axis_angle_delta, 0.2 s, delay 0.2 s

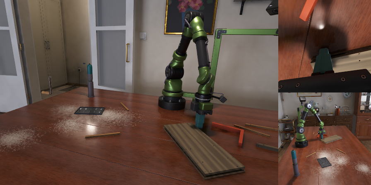R 274 164 20, 0 0 -100, 88 48 0, 0. Camera 1030 119 371, -91 -30 -27, -32 95 3

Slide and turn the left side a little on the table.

position: 0.5 -1.4 -0.1; rotation: -0.90 -0.37 -0.22 0.2
